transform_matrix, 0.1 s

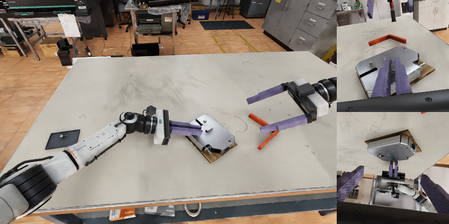R 557 -282 909, -1 85 -53, -100 -1 0, 128. L 547 -92 821, 10 -97 -24, -99 -10 0, 9. Base. Camera 151 4 1307, 71 3 -70, 4 -100 0
right matrix: 0.003 -1.000 -0.008 0.557 -0.531 -0.008 0.848 -0.282 -0.848 0.001 -0.531 0.909; gripper: 0.128
left matrix: 0.020 -0.995 0.100 0.547 -0.240 -0.102 -0.965 -0.092 0.971 -0.004 -0.241 0.821; gripper: 0.009
base: 0.000 0.000 0.000

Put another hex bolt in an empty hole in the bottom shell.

left matrix: 0.019 -0.995 0.096 0.547 -0.245 -0.097 -0.965 -0.092 0.969 -0.005 -0.245 0.820; gripper: 0.023
